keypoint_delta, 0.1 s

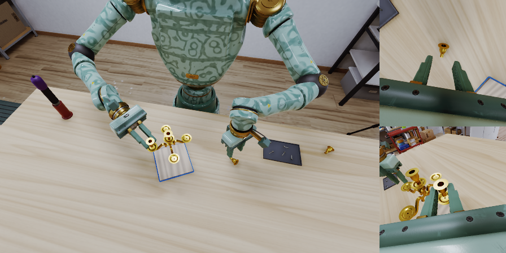R -128 515 296, 71 30 -63, -66 -1 -75, 20. L 170 616 317, 6 99 -9, -84 0 -55, 40. Base. Camera 690, 0 82 57, 100 0 0

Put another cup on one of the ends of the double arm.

R500505501498499496504500503 B500500500
